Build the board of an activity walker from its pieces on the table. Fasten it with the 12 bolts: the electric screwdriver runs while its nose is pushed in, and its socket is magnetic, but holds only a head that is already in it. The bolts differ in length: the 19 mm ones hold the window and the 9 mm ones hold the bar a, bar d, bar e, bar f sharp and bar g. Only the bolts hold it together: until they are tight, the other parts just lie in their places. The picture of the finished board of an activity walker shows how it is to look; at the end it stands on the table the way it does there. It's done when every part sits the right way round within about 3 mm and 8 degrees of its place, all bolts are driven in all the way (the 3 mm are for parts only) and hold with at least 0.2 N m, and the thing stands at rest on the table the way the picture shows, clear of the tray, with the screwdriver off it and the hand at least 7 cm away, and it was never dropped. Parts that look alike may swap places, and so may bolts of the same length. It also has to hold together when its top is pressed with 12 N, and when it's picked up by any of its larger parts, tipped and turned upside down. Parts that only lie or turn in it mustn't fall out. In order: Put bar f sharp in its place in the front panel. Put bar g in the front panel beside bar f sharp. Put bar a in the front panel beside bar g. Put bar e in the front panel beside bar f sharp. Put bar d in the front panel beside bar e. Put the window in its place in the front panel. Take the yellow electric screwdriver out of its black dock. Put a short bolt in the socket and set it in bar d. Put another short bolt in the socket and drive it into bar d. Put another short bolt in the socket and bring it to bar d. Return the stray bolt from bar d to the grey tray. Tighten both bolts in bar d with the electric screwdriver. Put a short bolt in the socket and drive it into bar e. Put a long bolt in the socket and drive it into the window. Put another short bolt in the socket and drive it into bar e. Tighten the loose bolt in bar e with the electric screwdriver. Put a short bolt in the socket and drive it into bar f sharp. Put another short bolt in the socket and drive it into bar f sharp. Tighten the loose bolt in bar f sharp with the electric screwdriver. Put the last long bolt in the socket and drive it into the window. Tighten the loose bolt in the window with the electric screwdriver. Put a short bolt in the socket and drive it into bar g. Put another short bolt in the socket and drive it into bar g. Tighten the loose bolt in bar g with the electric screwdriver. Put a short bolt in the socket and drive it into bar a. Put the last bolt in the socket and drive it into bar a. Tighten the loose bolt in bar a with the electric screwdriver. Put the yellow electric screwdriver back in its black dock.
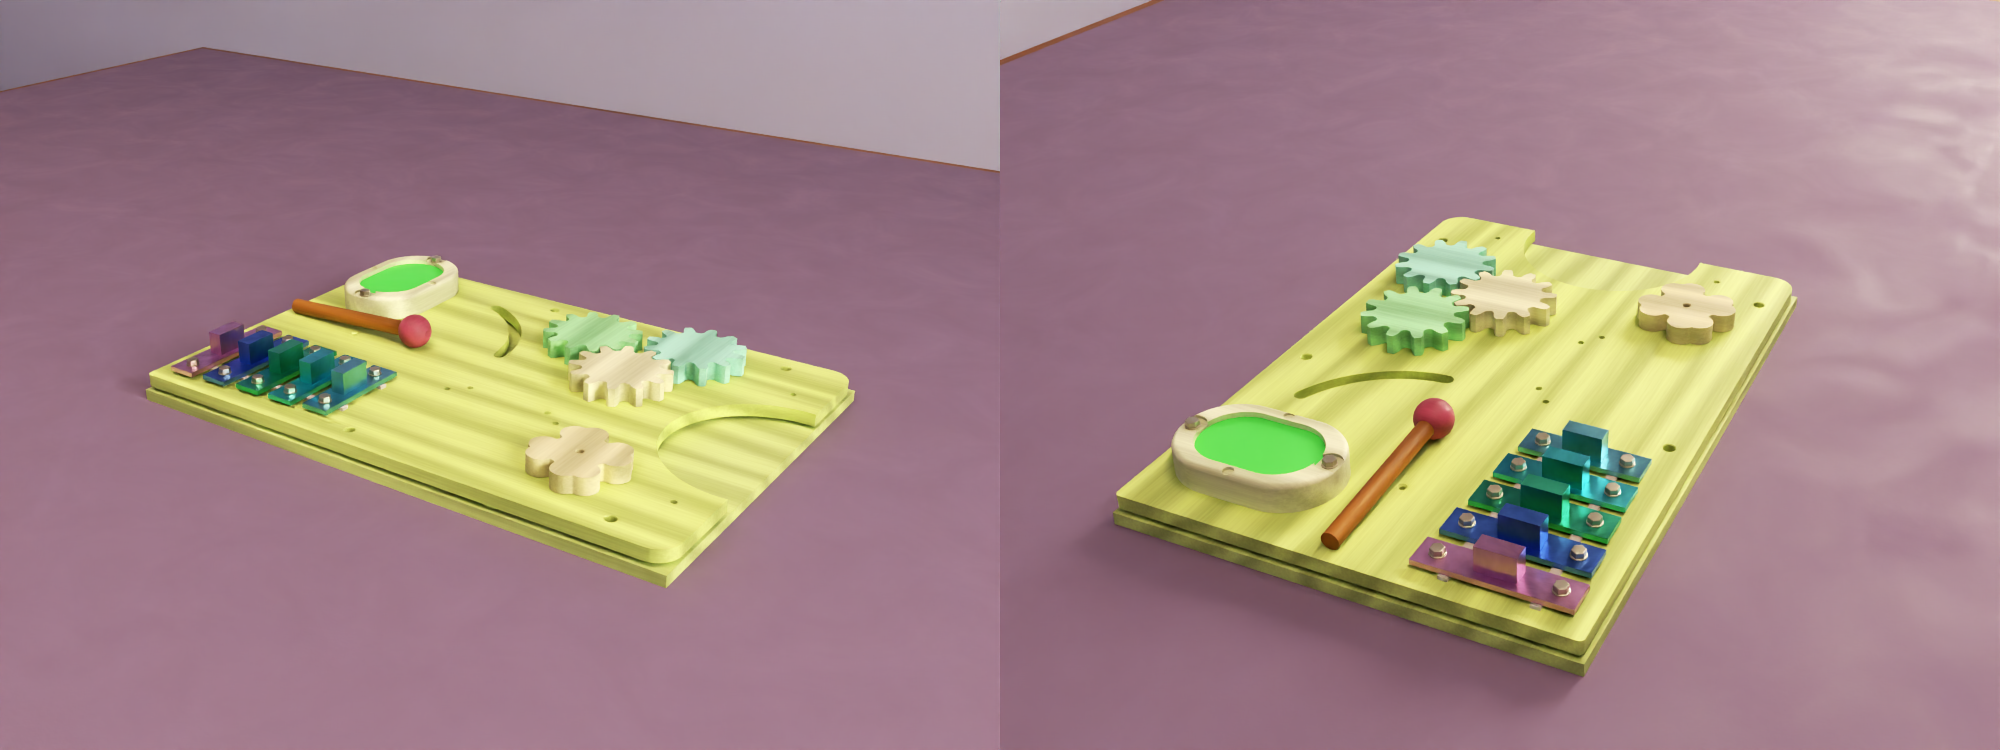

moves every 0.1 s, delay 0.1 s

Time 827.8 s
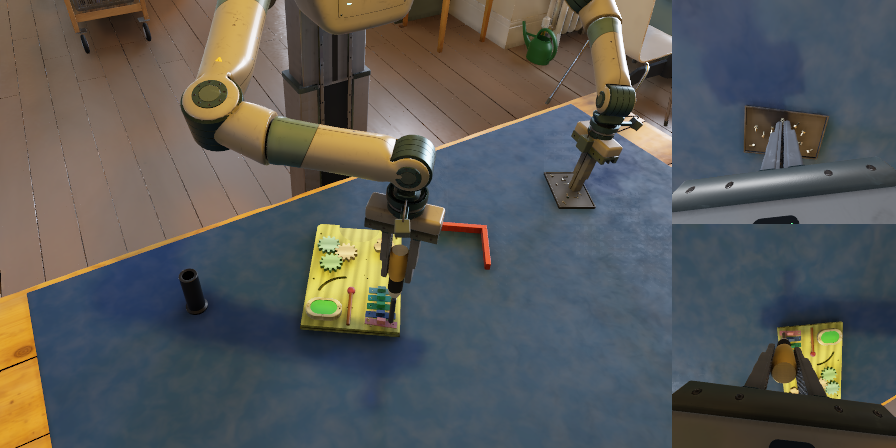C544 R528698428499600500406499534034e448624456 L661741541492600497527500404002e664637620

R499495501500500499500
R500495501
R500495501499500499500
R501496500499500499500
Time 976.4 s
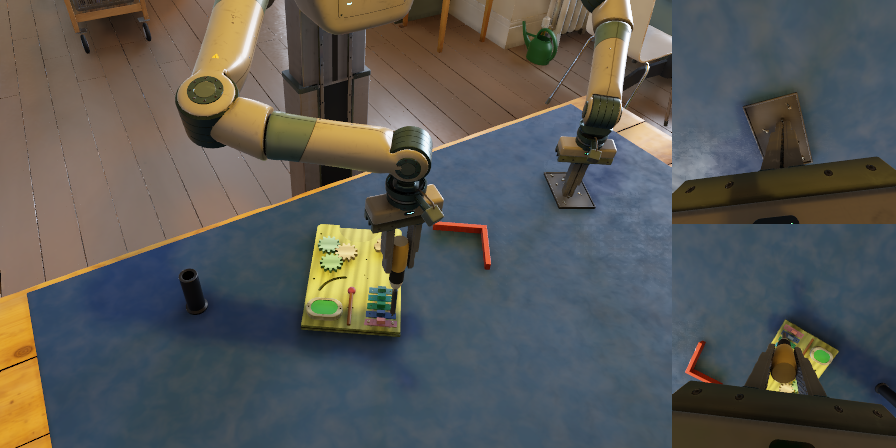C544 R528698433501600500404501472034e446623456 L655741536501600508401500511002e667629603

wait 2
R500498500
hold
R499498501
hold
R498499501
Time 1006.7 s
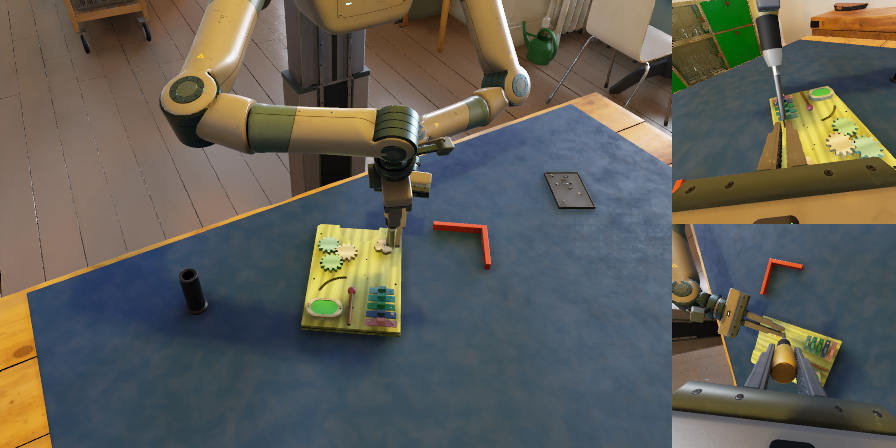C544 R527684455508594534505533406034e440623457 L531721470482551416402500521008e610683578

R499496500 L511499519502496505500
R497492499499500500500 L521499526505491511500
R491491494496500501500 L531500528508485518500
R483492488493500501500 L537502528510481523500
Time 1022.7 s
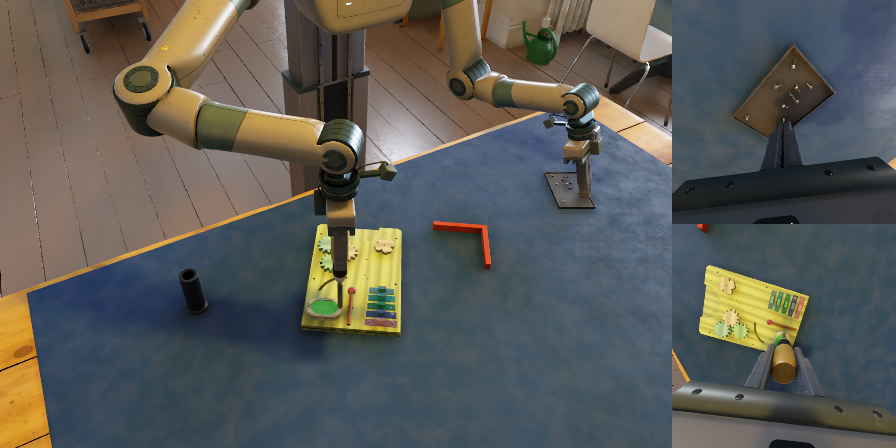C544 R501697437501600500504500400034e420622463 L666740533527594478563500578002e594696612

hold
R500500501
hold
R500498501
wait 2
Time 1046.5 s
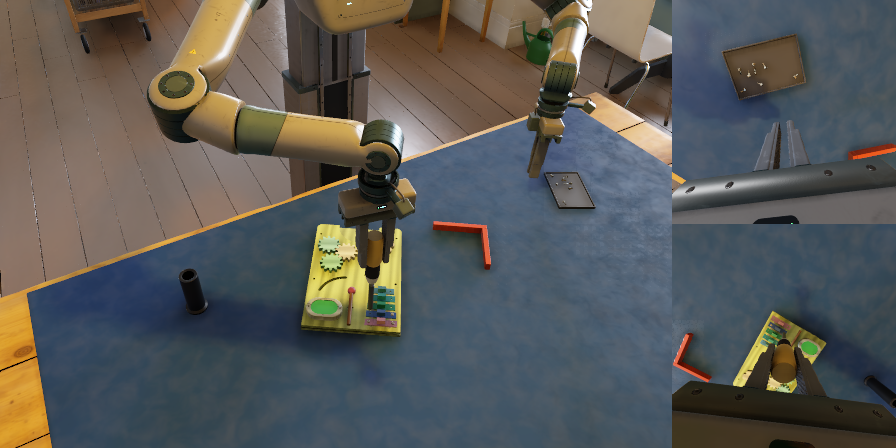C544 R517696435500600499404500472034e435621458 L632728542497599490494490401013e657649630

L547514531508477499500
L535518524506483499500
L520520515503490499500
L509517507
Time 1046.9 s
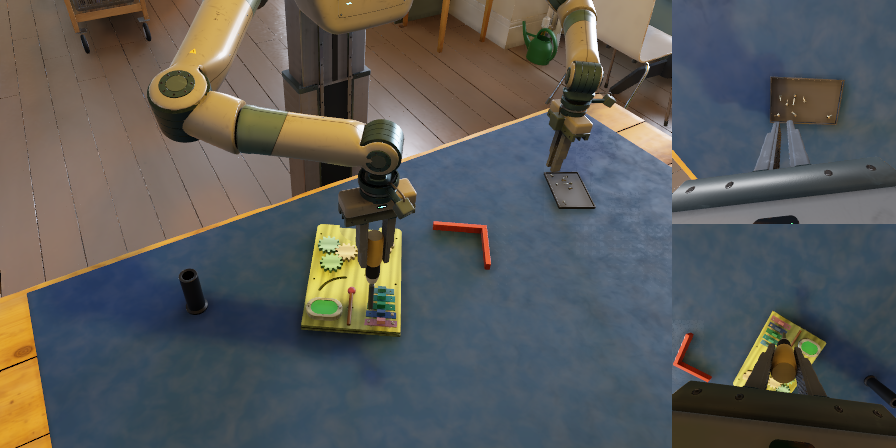C544 R517696435500600499404500472034e435621458 L648732552498600498521499402013e658644636

L502511502500498499500
hold
hold
hold
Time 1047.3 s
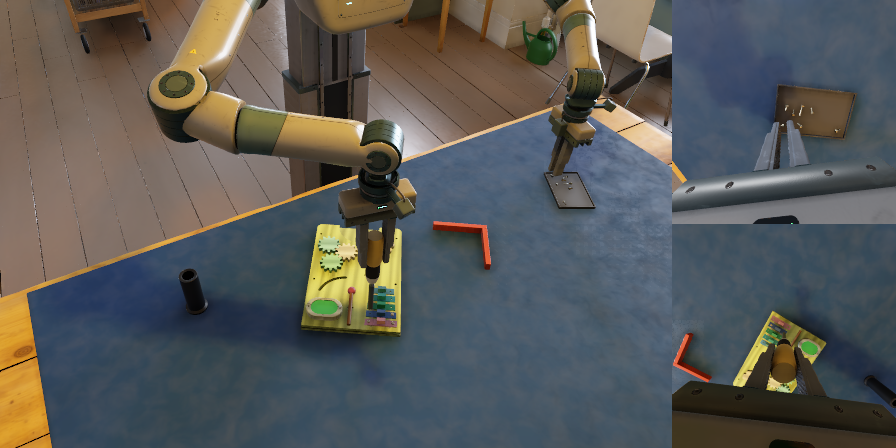C544 R517696435500600499404500472034e435621458 L651737554499600499525500403013e657645636

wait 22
L499500501
L498502502
R499499500 L498504502501500500500
L498505501
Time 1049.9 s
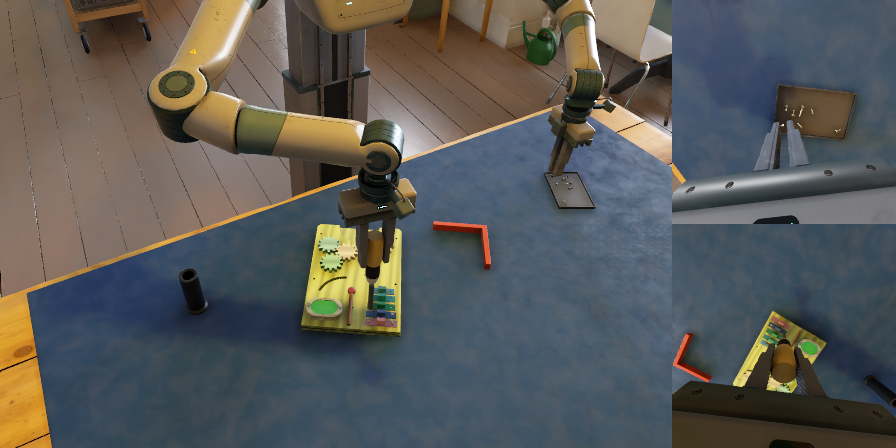C544 R517696435500600499404500472034e435621458 L651737554499600499525500403013e657646636

R499500501 L499505500
R500500501 L499504500
R500500501 L499503500
R500500501 L499502501
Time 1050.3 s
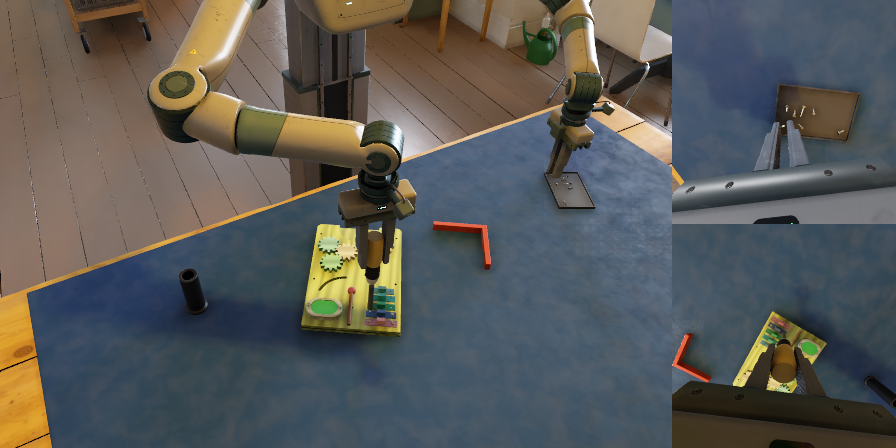C544 R517696435500600499404500472034e435621458 L650739554499600501525501403013e657647635

L499502501
hold
L499501501
L499501501
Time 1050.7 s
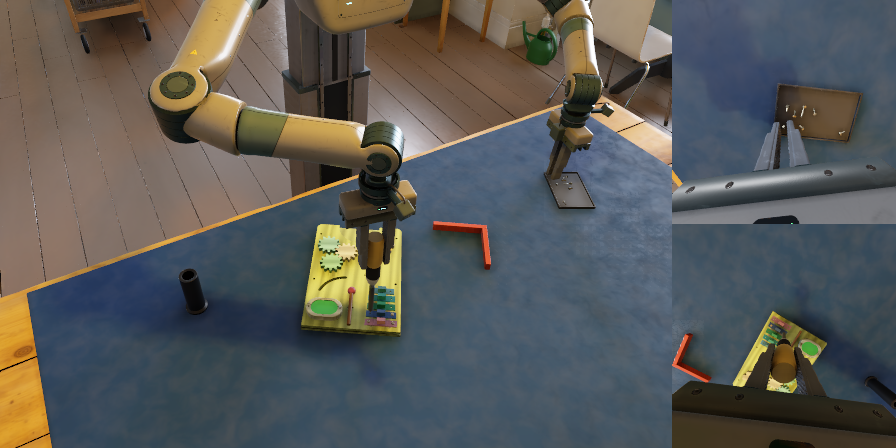C544 R517697435500600499404500472034e435622458 L650740554499600500525501403013e656647635

L499502501
hold
L499499501
hold
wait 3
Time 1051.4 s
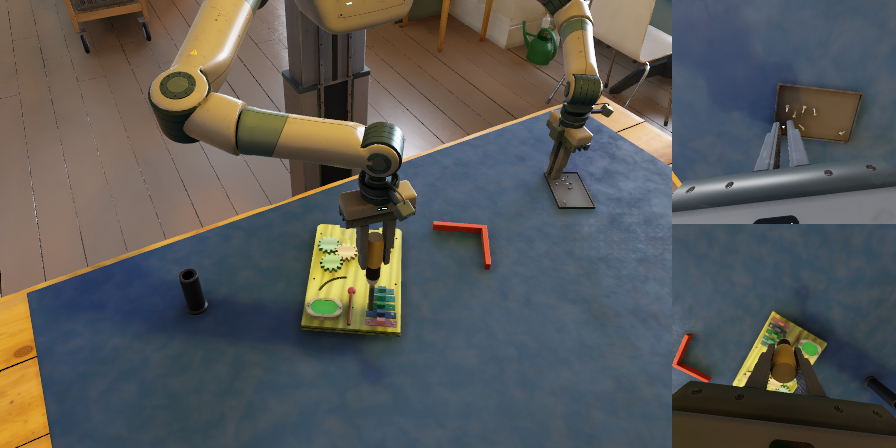C544 R517697435500600499404500472034e435622458 L650740554499600500525501403012e656647635

hold
L499499501500500500488
hold
hold
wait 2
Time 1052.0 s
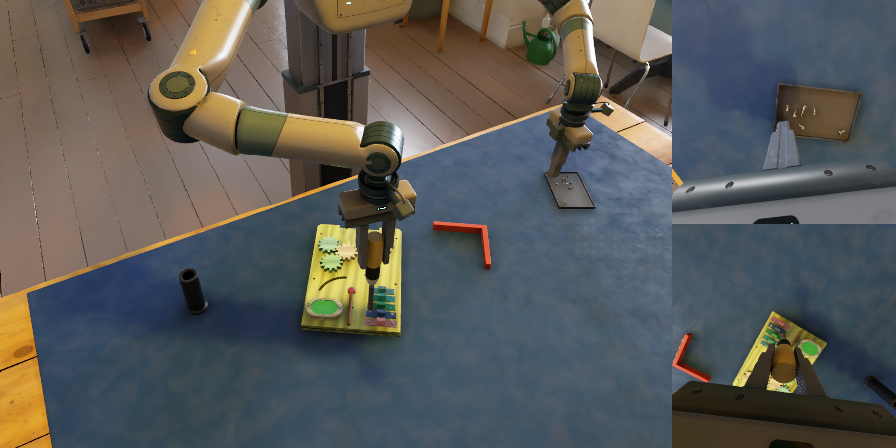C544 R517697435500600499404500472034e435622458 L650739554499600500525501403000e656647635

hold
L499502501
hold
hold
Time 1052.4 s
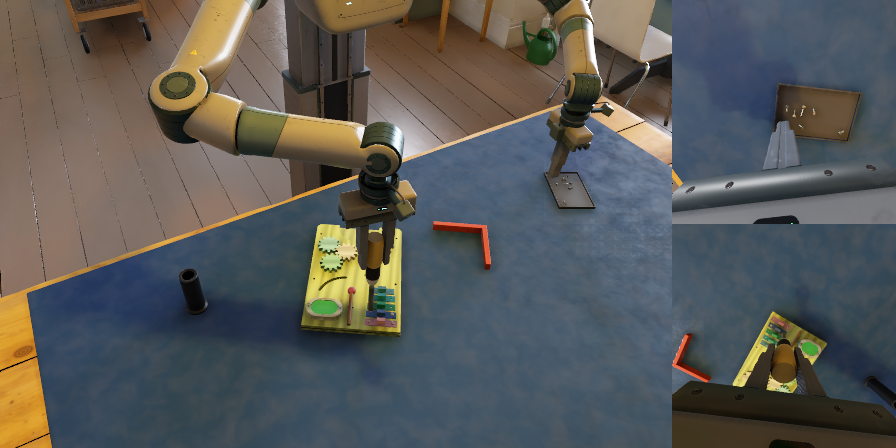C544 R517697435500600499404500472034e435622458 L650739554499600500525501403000e656647635

hold
hold
hold
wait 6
L499502501500500500514
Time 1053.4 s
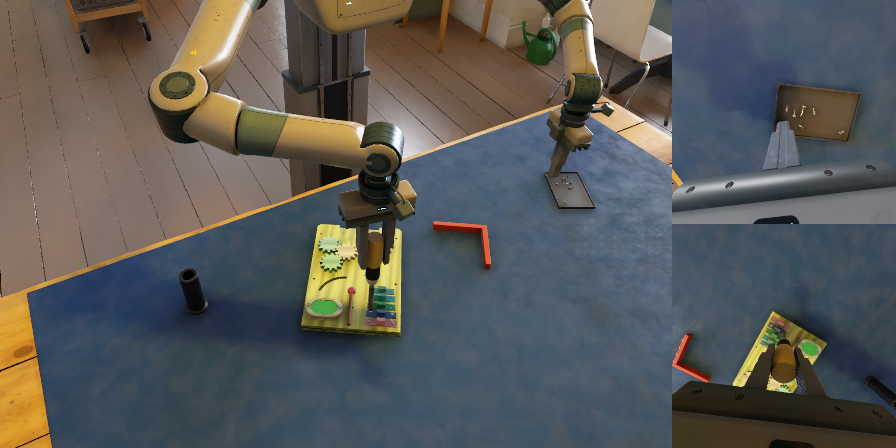C544 R517697435500600499404500472034e435622458 L650739554499600501525501403000e656647635

L499502501500500500512
hold
hold
hold
L500498501
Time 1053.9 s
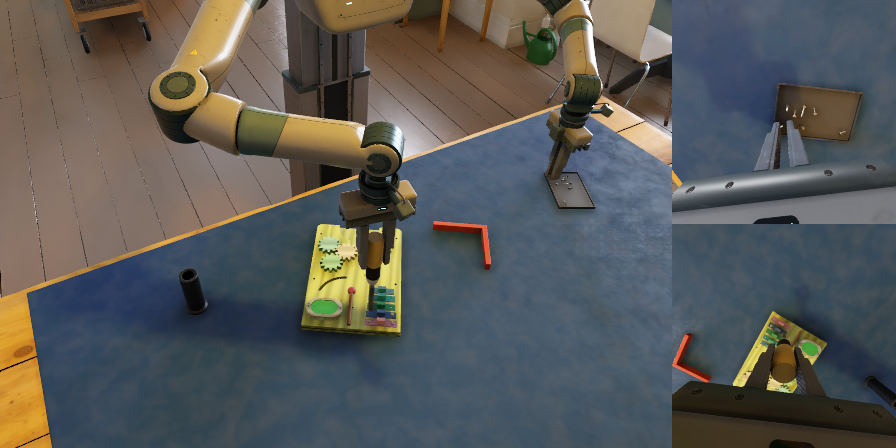C544 R517697435500600499404500472034e435622458 L650740554499600501525501403012e656648635

L500495501
L500491501
L499489500
L499490500
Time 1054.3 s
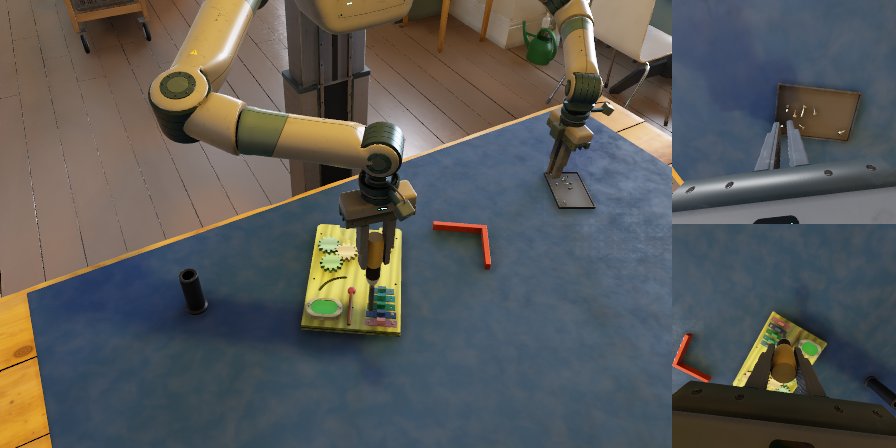C544 R517697435500600499404500472034e435622458 L650739554499600501525501403012e657647636

hold
hold
hold
hold
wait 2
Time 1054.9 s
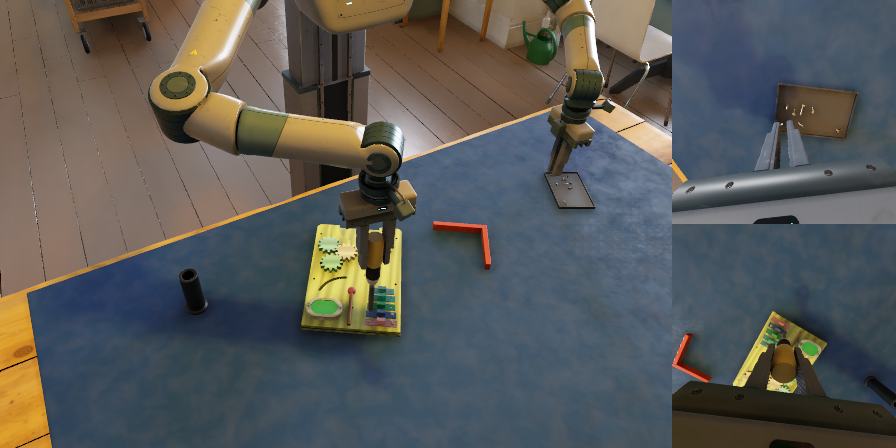C544 R517697435500600499404500472034e435622458 L650737554499600501525501403012e657646636

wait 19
L499499501
L499501501499499500500
L498503502
L499504502
L499504502499499500500
L499504501
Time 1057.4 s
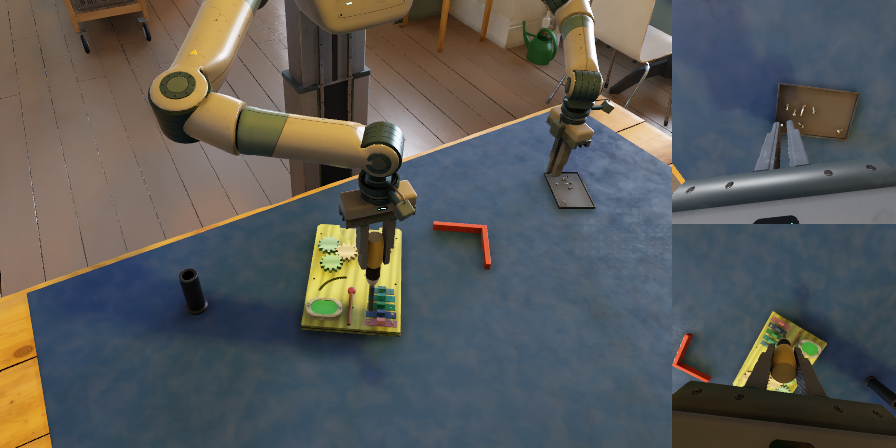C544 R517697435500600499404500472034e435622458 L650738554499600500526500403012e657646636

L499504500
L500503500
L500503500
L500502501
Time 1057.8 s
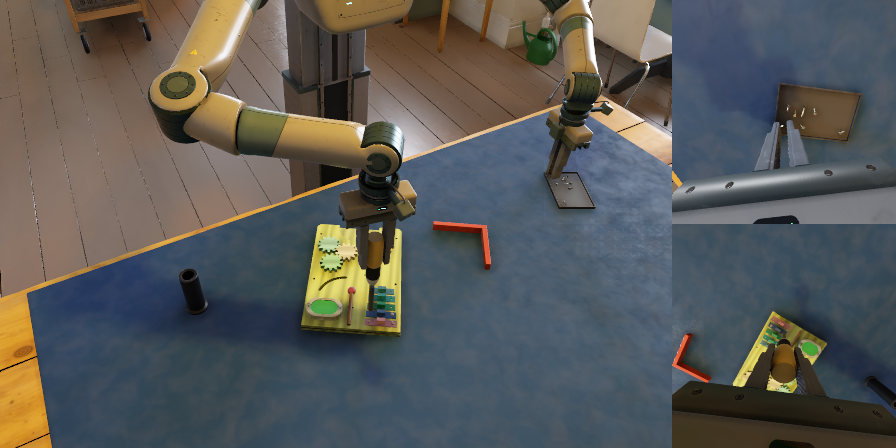C544 R517697435500600499404500472034e435622458 L650739554499600499527500404012e657647636

L499502501
L499502501
L499499501
hold
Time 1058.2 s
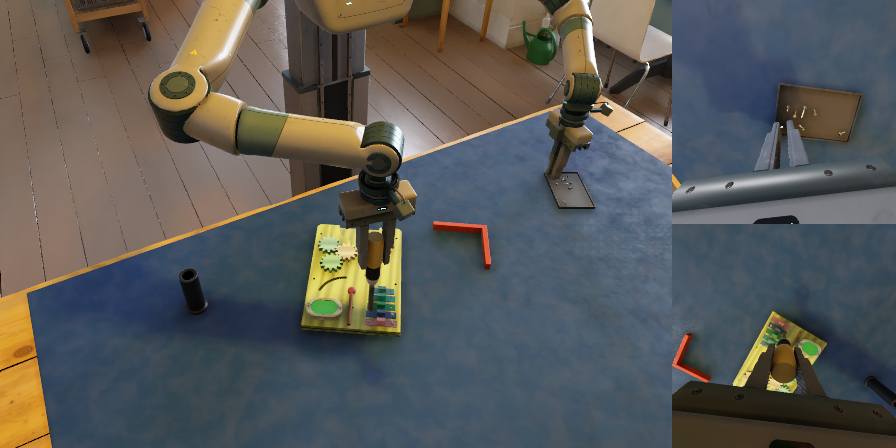C544 R517697435500600499404500472034e435622458 L650740554499600499527499404012e656647636

hold
hold
hold
hold
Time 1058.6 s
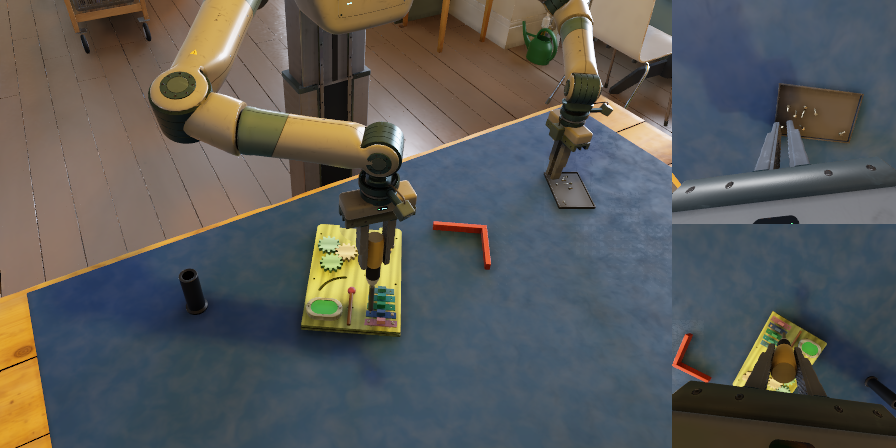C544 R517697435500600499404500472034e435622458 L650740554499600499527499404012e656647636

L499499500500500500488
hold
hold
hold
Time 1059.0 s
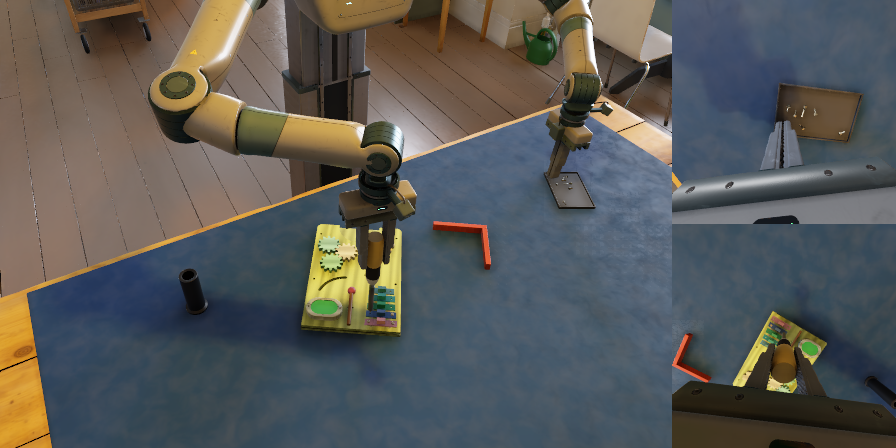C544 R517697435500600499404500472034e435622458 L650740554499600499527500404002e656647636

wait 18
L500499501
L500496500500499500500
L501492497500497500500
L503491487500491500500
L506493477500483500500
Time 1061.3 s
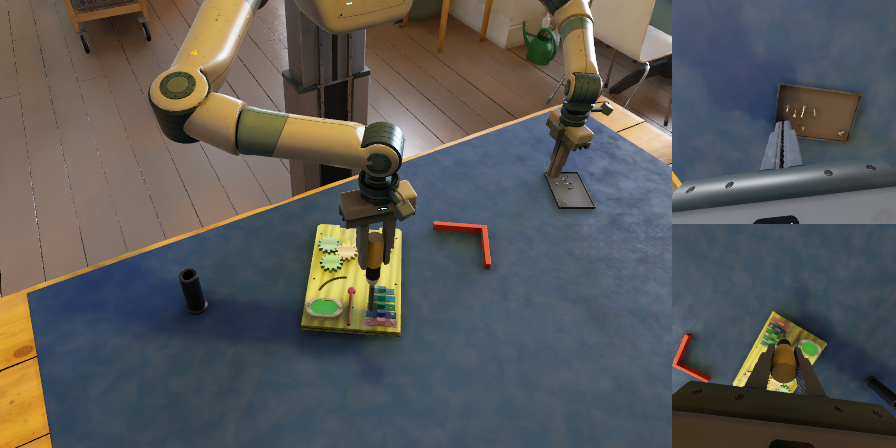C544 R517697435500600499404500472034e435622458 L650739554499600499528500404002e657647636

L509496465500475500500
L512497457500470499500
L512498456500470499500
L511499460500472499500
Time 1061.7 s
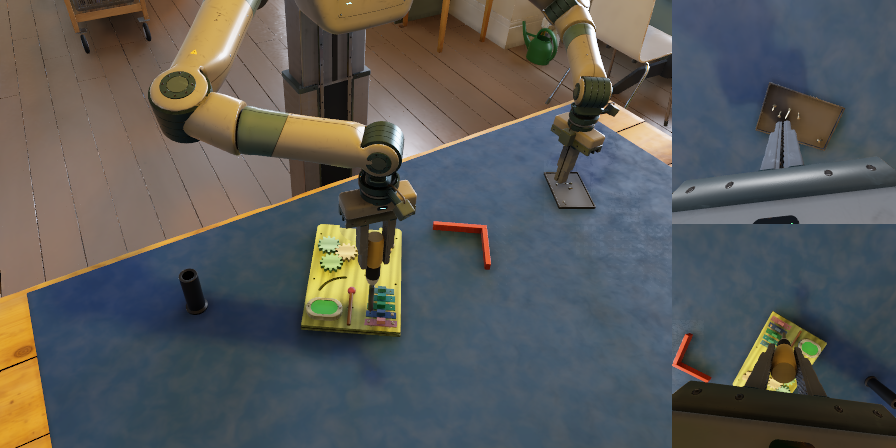C544 R517697435500600499404500472034e435622458 L653738544499600499549500413002e655652628

L508502471499479499500
L505506482499487499500
L502507492
L500505497499498500515
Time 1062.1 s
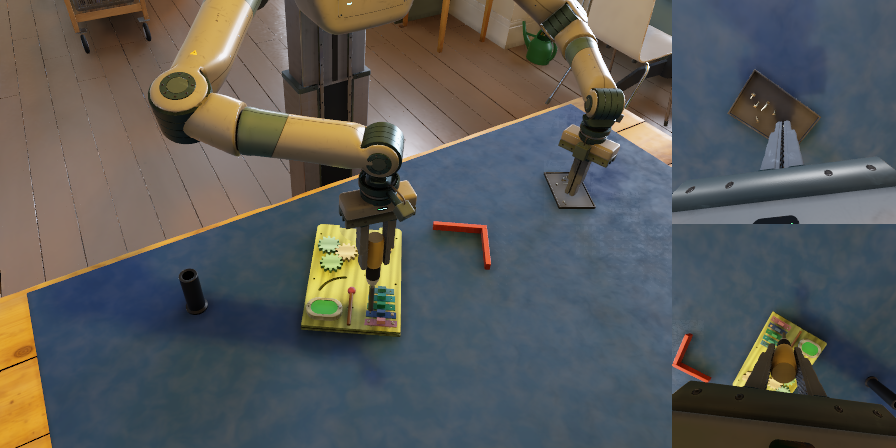C544 R517697435500600499404500472034e435622458 L656738533499600499570500429002e652657619

L500502500500499500510
hold
L499495501500500500500
L499490501500501500500
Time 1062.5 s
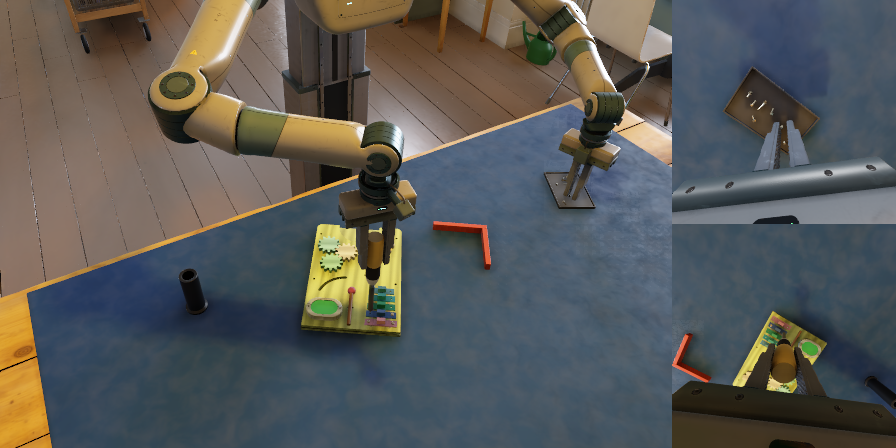C544 R517697435500600499404500472034e435622458 L656740533499600499572499430012e652658618

L499488502500508500500
L499490502500516500497
L498494503501525501506
L497496502501531501500
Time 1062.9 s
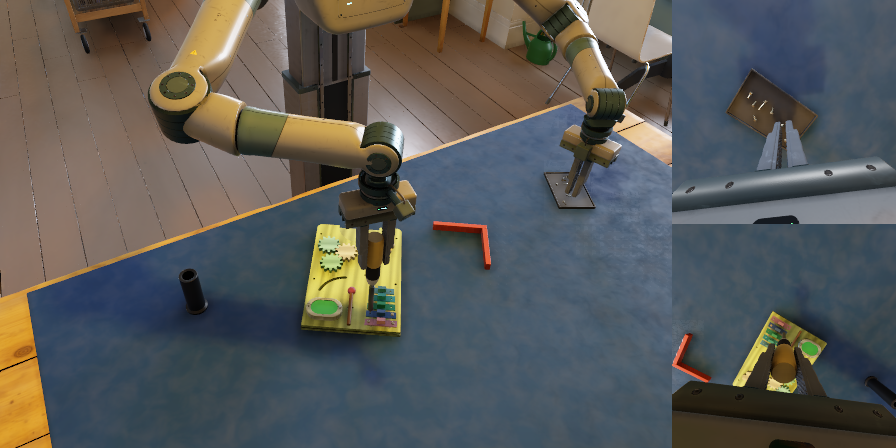C544 R517697435500600499404500472034e435622458 L656737533500600499567499425009e653656618

L497497502501534502500
L497498503501536502500
L497498503501536502500
L497498503501536502500
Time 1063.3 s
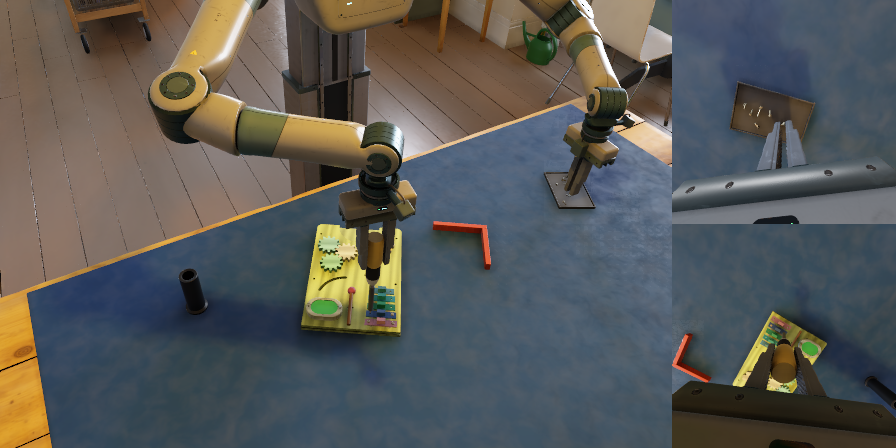C544 R517697435500600499404500472034e435622458 L655736533498600501536501407008e655653617

L497498504500536502500
L498498503500536502500
L497499504500536503500
L497498503500536503500
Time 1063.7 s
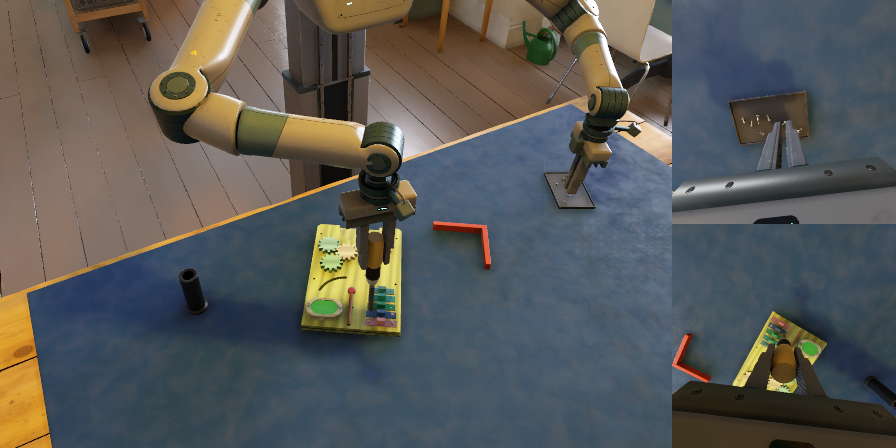C544 R517697435500600499404500472034e435622458 L655736534496600503496502400008e657651616

L497498503500536503500
L497498503500536503500
L497499503500534503500
L497499503499530503500
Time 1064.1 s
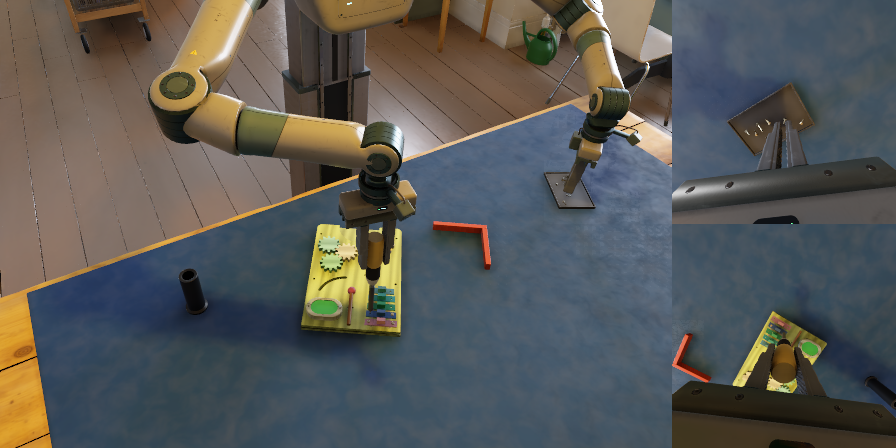C544 R517697435500600499404500472034e435622458 L654736535495600505457502410008e658648615

L497499503499523502500
L498498502499516501500
L499498502500509501500
hold
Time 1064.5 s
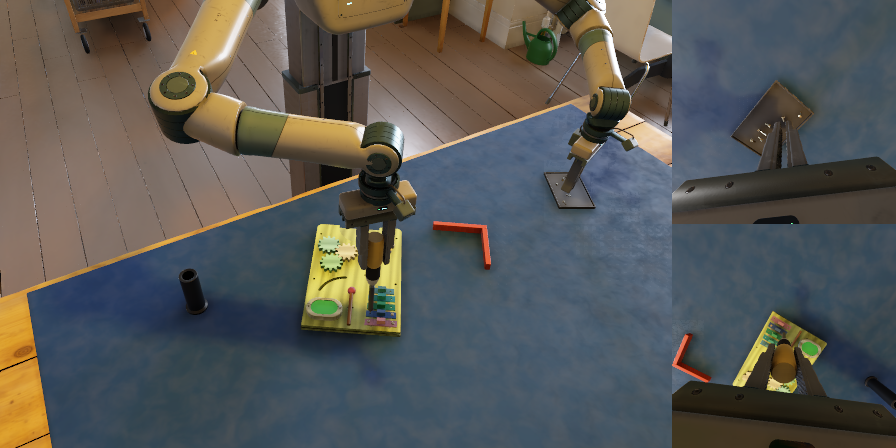C544 R517697435500600499404500472034e435622458 L653736535494600506433500426008e659647615

hold
hold
hold
hold
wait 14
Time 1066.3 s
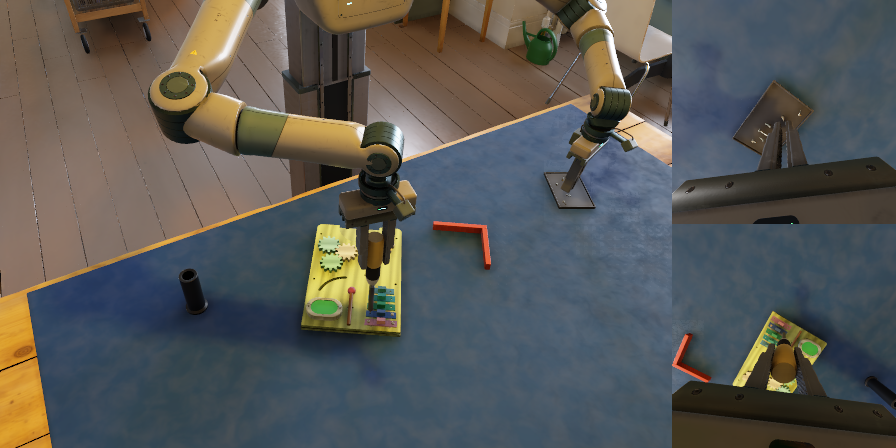C544 R517697435500600499404500472034e435622458 L653736536493600506430500428008e660646614

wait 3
L499500501500502499500
L499502502500505499500
L498505502500508499500
L499506502500507499500
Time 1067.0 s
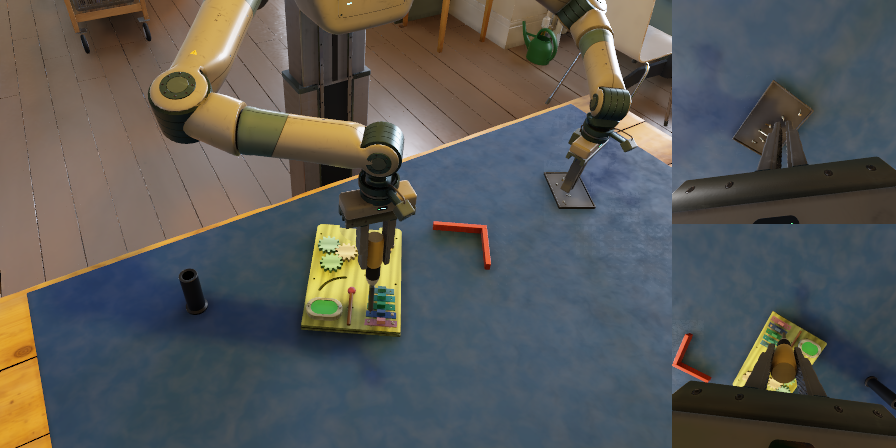C544 R517697435500600499404500472034e435622458 L653736536494600506429500430008e659646614

L499506502500505500500
L499505502
L499505502
L499505501
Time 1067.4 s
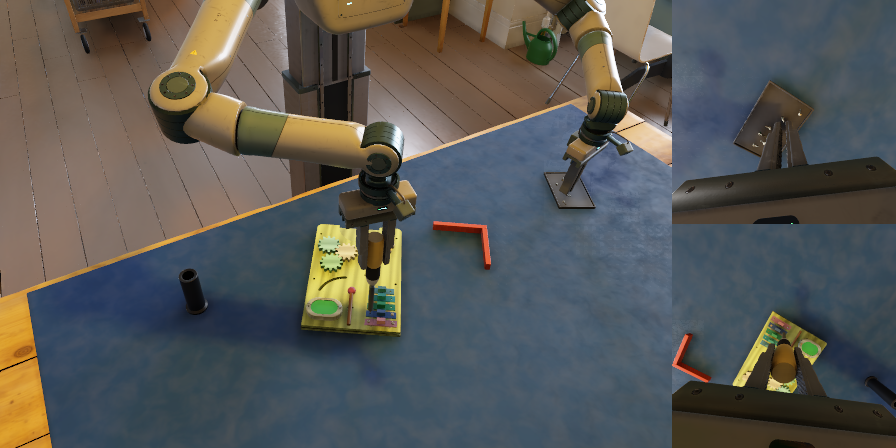C544 R517697435500600499404500472034e435622458 L653738536494600507425500434008e659647614

L499504501
L499503501
L499503501
hold
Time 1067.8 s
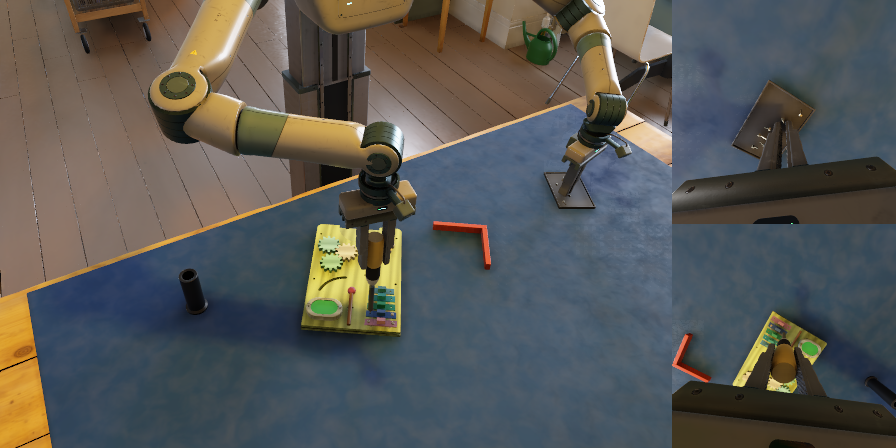C544 R517697435500600499404500472034e435622458 L653740536494600507424500435008e659648614

L499502500
L499501500
L499502500
L499499501
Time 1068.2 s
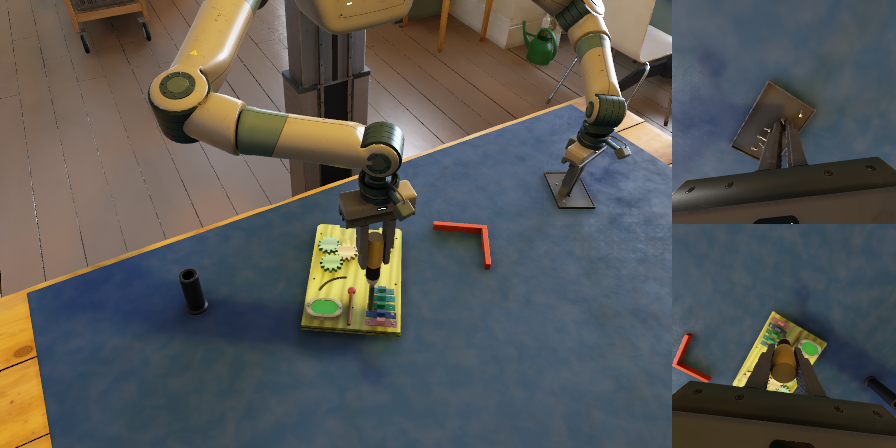C544 R517697435500600499404500472034e435622458 L653741536494600507424500435008e658648614

hold
hold
hold
hold
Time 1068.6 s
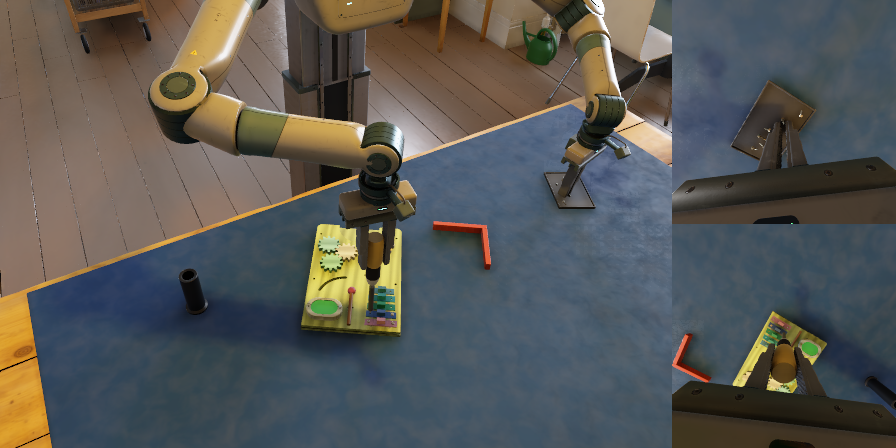C544 R517697435500600499404500472034e435622458 L653741536494600507424500435008e658648614

hold
L500499500500500500503
L500499500500500500503
L500499500500500500496
hold
L499499501499500500495
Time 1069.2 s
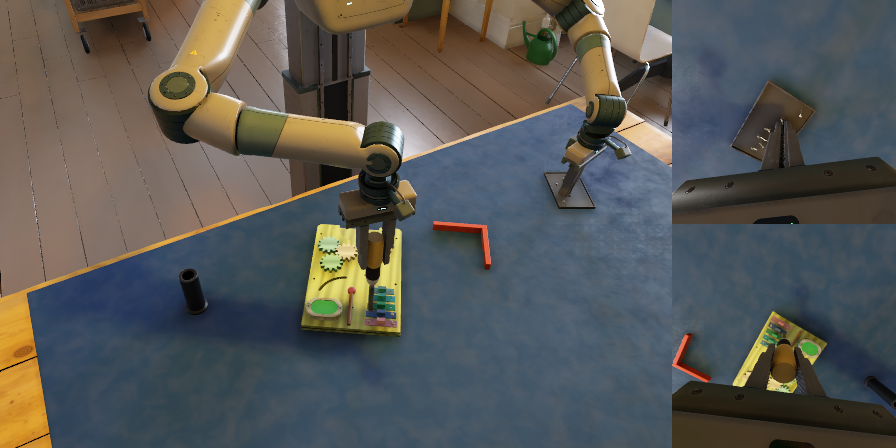C544 R517697435500600499404500472034e435622458 L653741536494600507424500435004e658648613

hold
L499499501
hold
hold
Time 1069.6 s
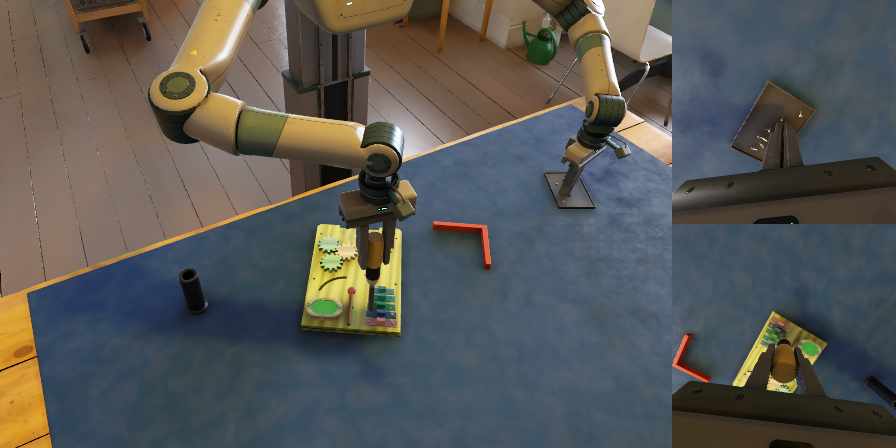C544 R517697435500600499404500472034e435622458 L653741536494600506424500435002e658648614

hold
hold
hold
hold
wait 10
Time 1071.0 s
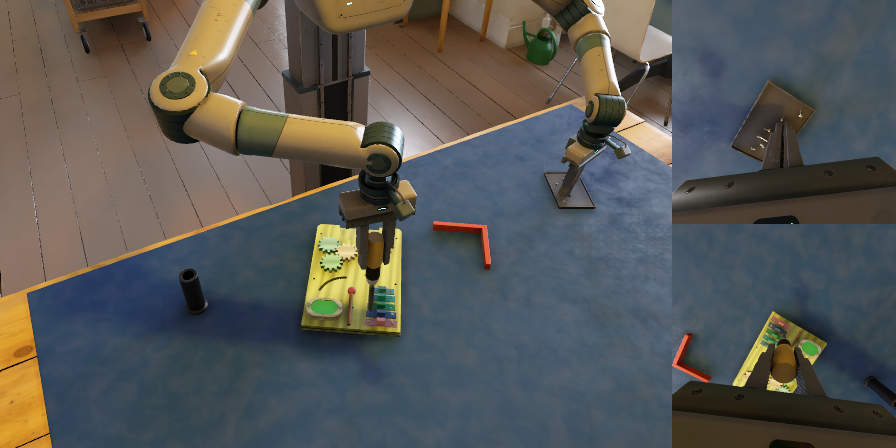C544 R517697435500600499404500472034e435622458 L653741536494600506424500435002e658648614

hold
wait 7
R499499500
R498500500
hold
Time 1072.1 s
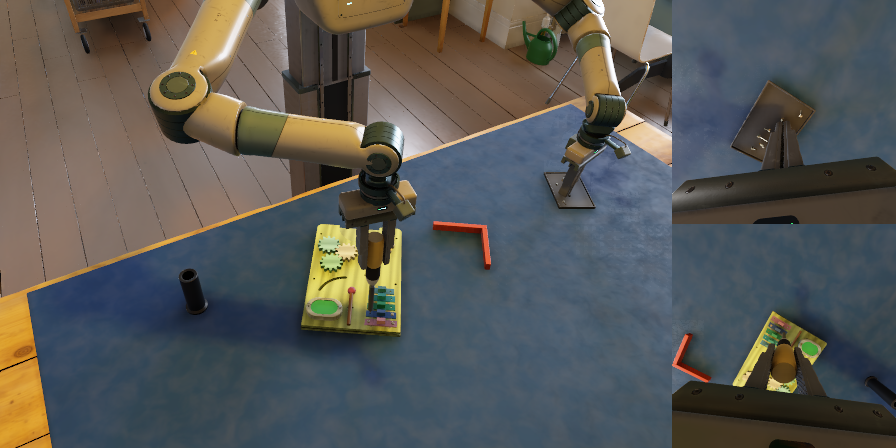C544 R517697435500600499404500472034e435622458 L653741536494600506424500435002e658648614

R499500501
R499500501
hold
hold
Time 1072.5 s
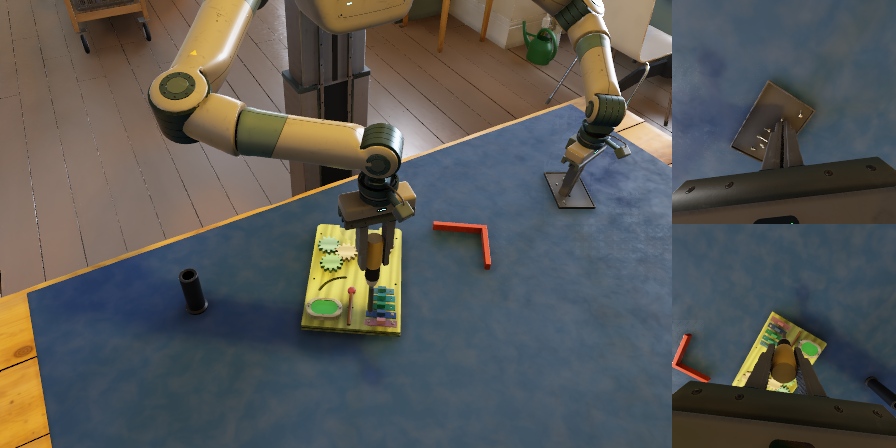C544 R517698435500600499404500472034e435622458 L653741536494600506424500435002e658648614

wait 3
R500499500
hold
R500499501
hold
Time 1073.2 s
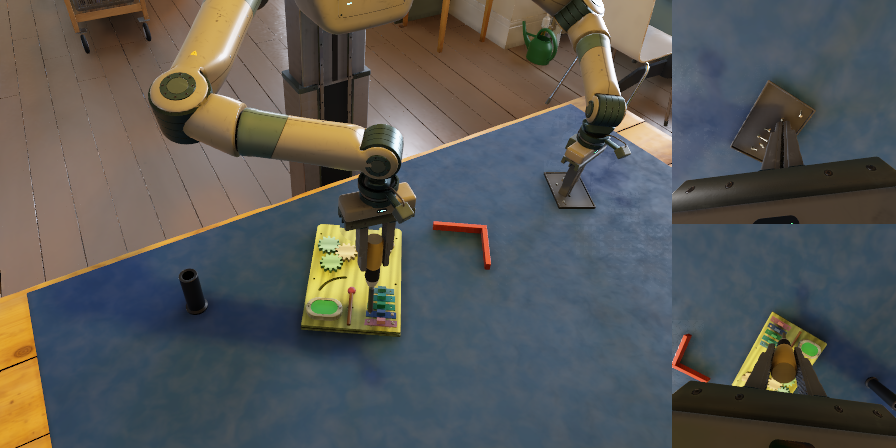C544 R517698435500600499404500472034e435622458 L653741536494600506424500435002e658648614

hold
R499498501
hold
R500498501
R499499501
R498499501
hold
R499498500
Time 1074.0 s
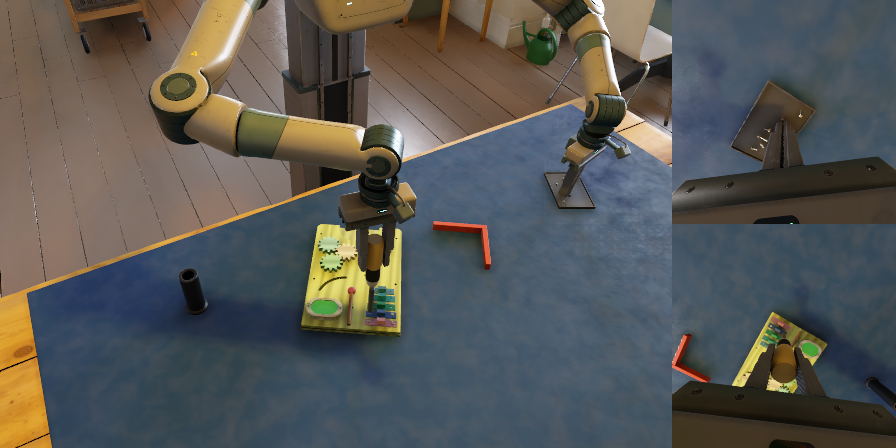C544 R517698435500600499404500472034e435622458 L653741536494600506424500435002e658648614

R500498501
hold
R499499501
hold
hold
